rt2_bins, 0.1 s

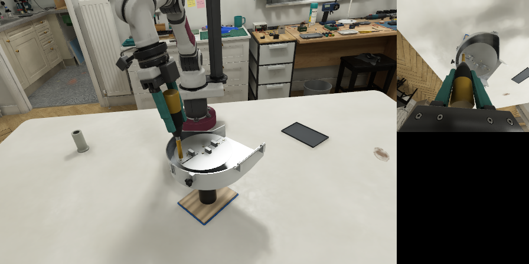R 489 -23 309, 11 19 -97, -87 50 0, 36. Camera 993 50 613, -83 -4 -56, 1 100 -9

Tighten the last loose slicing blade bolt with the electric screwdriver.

0 128 128 129 128 128 128 255
